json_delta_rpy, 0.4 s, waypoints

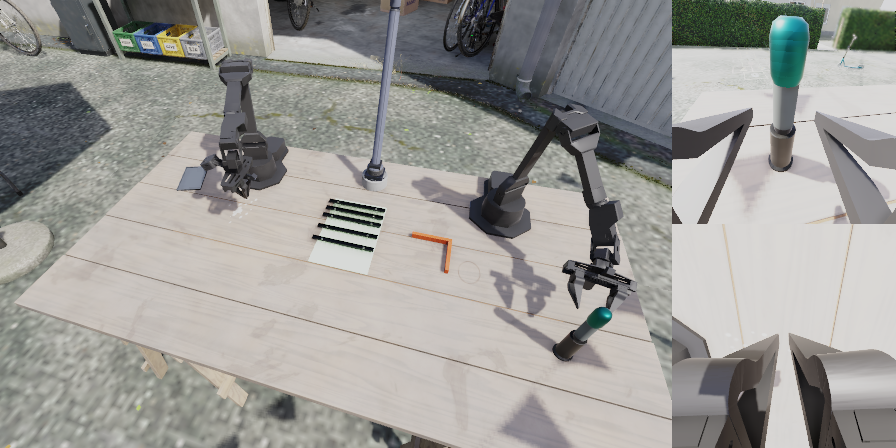R 335 -368 905, 0 0 -100, 100 6 0, 9. L 487 636 907, 95 -19 -26, -20 -98 0, 56. Camera 1066 196 1683, -64 -22 -73, -29 96 -3

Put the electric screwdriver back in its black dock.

{"right": {"position": {"x": -0.4, "y": -0.3, "z": -0.1}, "rotation": {"roll": 0.1, "pitch": 0.0, "yaw": 0.0}}, "left": {"position": {"x": -3.4, "y": -0.4, "z": 1.7}, "rotation": {"roll": 0.0, "pitch": 0.0, "yaw": -0.1}}}
